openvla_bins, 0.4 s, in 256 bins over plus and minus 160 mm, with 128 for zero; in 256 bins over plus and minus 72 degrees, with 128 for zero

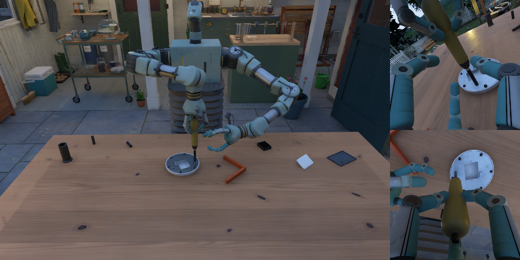R -2 -2 1161, 2 85 52, -97 -12 23, 22, tips 0 -18 145, 18 10 144, -16 9 145. L 62 42 1199, -94 19 -29, -35 -48 81, 58, tips 0 37 147, 32 -19 147, -32 -19 147. Base. Camera 1545, -1 -86 -51

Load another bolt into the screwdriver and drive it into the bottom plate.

128 128 128 128 128 128 13 128 128 128 128 128 128 128 128 128 128 128 128 128 128 128 104 128 128 128 128 128 128 128 128 128 128 128 128
